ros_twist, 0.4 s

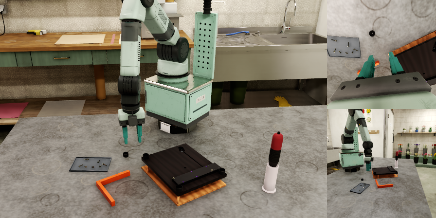R 385 72 112, -1 0 -100, -79 61 1, 42. Camera 1141 840 712, -71 -58 -40, -63 78 0

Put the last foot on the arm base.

twist: {linear: {x: -0.038, y: -0.120, z: -0.139}, angular: {x: 0.00, y: -0.01, z: 0.27}}
gripper: {position: 0.042}
